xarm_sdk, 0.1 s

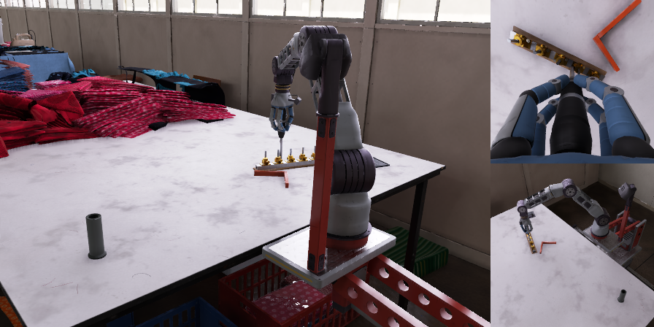R 874 -322 173, 0 -2 -100, -12 99 -2, 5, tips 19 -11 146, 18 10 145, -18 11 145, -18 -12 146. Base. Camera -368 975 635, 71 -63 -33, -66 -75 2
arm.set_servo_cartesian([873.7, -322.1, 173.4, -178.8, -0.2, -173.2])
arm.set_gripper_position(33)
arm.move_thumb(18.6, -10.8, 145.8)
arm.move_index(18.4, 10.1, 145.4)
arm.move_middle(-18.4, 10.6, 145.5)
arm.move_ring(-18.4, -11.6, 145.7)
base.move(0.0, 0.0, 0.0)

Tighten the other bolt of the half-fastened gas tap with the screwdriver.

arm.set_servo_cartesian([873.7, -322.1, 170.3, -178.8, -0.3, -173.2])
arm.set_gripper_position(0)
arm.move_thumb(15.7, 5.1, 137.9)
arm.move_index(26.4, -11.9, 133.4)
arm.move_middle(-10.4, -12.4, 133.5)
arm.move_ring(-10.4, 12.3, 132.8)
